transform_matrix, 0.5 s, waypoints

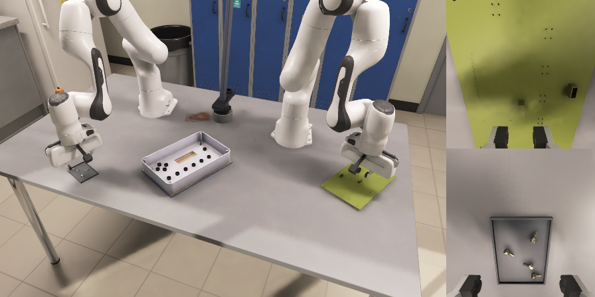R 593 -369 57, 0 0 -100, 93 -37 0, 80. L 262 670 59, 0 0 -100, -46 -89 0, 25. Camera 1345 541 880, -75 -30 -59, -37 93 -1
right matrix: 0.366 0.931 0.000 0.593 0.931 -0.366 0.005 -0.369 0.004 -0.002 -1.000 0.057; gripper: 0.080
left matrix: 0.890 -0.456 -0.002 0.262 -0.456 -0.890 0.001 0.670 -0.002 0.001 -1.000 0.059; gripper: 0.025

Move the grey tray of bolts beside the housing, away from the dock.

left matrix: 0.890 -0.456 -0.003 0.262 -0.456 -0.890 0.000 0.669 -0.002 0.001 -1.000 0.022; gripper: 0.019
